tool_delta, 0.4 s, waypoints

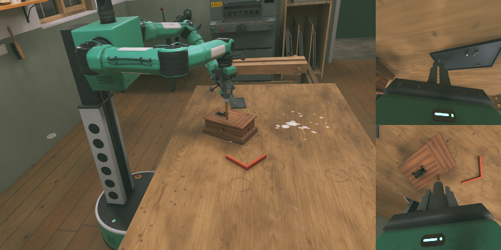R 130 527 1286, 0 100 1, 47 1 -88, 35. L 219 768 1648, 44 85 -30, 56 0 83, 7. Base. Camera 801, -5 48 88, 100 10 0

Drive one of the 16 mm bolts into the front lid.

R500501501500500500490 L500500500500501499502 B500501500
